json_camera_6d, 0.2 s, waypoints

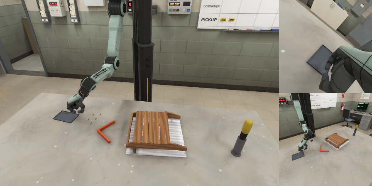R -427 137 1176, 2 85 53, -98 -10 20, 3, tips 22 40 128, 24 73 131, 8 52 89, -13 49 80. Base. Camera 768, -1 -85 -53
{"arm": {"position": [-0.427, 0.137, 1.176], "rotation": [-0.220, 0.524, -0.823, -0.975, -0.100, 0.197], "gripper": 0.003, "thumb": [0.022, 0.040, 0.128], "index": [0.024, 0.073, 0.131], "middle": [0.008, 0.052, 0.089], "ring": [-0.013, 0.049, 0.080]}, "base": [0.000, 0.000, 0.000]}

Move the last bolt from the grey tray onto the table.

{"arm": {"position": [-0.471, 0.117, 1.183], "rotation": [-0.107, 0.528, -0.843, -0.994, -0.046, 0.098], "gripper": 0.003, "thumb": [0.022, 0.040, 0.128], "index": [0.024, 0.073, 0.131], "middle": [0.007, 0.052, 0.089], "ring": [-0.013, 0.049, 0.080]}, "base": [0.000, 0.000, 0.000]}
